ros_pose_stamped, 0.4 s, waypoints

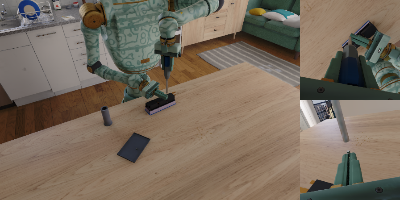R 410 -10 860, 86 48 -17, 49 -87 0, 2. L 421 -5 1044, 0 -1 -100, -80 -60 0, 29. Base. Camera 1135 -427 1517, -71 32 -63, 45 89 -5
right_pose: {position: {x: 0.4096, y: -0.0100, z: 0.8600}, orientation: {x: -0.739, y: -0.192, z: -0.624, w: 0.163}}
right_gripper: {position: 0.0016}
left_pose: {position: {x: 0.4210, y: -0.0048, z: 1.0443}, orientation: {x: 0.896, y: -0.444, z: 0.002, w: 0.002}}
left_gripper: {position: 0.0288}
base: {forward: 0.0000, left: 0.0000, turn_left: 0.000}

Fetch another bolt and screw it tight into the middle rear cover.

right_pose: {position: {x: 0.4101, y: -0.0101, z: 0.8604}, orientation: {x: -0.739, y: -0.192, z: -0.624, w: 0.163}}
right_gripper: {position: 0.0000}
left_pose: {position: {x: 0.4203, y: -0.0035, z: 1.0248}, orientation: {x: 0.900, y: -0.437, z: -0.003, w: 0.002}}
left_gripper: {position: 0.0000}
base: {forward: 0.0001, left: 0.0002, turn_left: 0.000}
